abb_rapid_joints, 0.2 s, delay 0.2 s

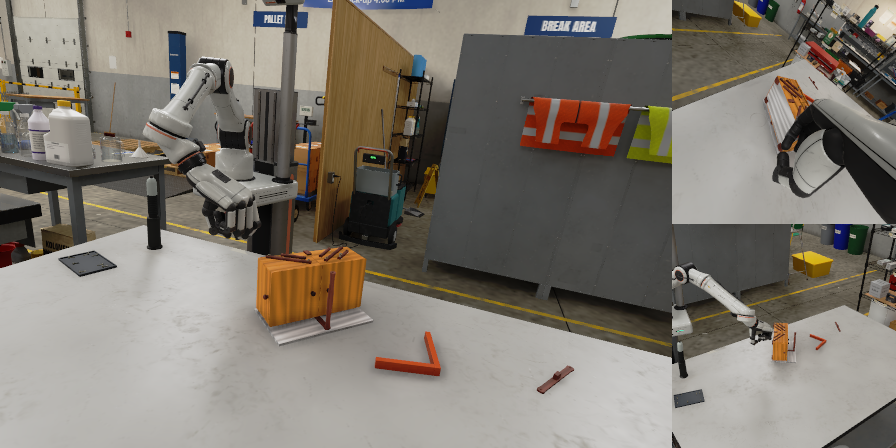R joints -36 50 65 -116 -81 108, 520 507 163, -7 -3 -100, -44 90 1, 0, tips 25 53 154, 26 81 157, 8 62 105, -14 57 94, -30 55 84. Torso joints 534. Base. Camera 1133 1188 503, -81 -51 -30, -55 83 10
MoveAbsJ [-35.9,50.4,64.6,-116.1,-80.5,107.5], vmax, fine, tool0;
g_MoveTo 0.0;
Set_thumb [24.8,53.0,154.4];
Set_index [25.7,80.8,156.9];
Set_middle [8.4,61.6,105.1];
Set_ring [-13.7,57.4,93.9];
Set_little [-30.3,55.1,84.2];
Set_torso [534.0];
Set_base [0.0,0.0,0.0];

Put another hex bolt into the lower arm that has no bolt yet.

MoveAbsJ [-27.8,54.3,62.1,-113.9,-89.9,110.1], vmax, fine, tool0;
Set_thumb [24.9,53.1,154.4];
Set_index [25.3,80.7,156.8];
Set_middle [8.3,61.6,105.2];
Set_ring [-13.7,57.4,94.0];
Set_little [-30.3,55.1,84.3];
Set_base [0.0,-0.1,0.0];
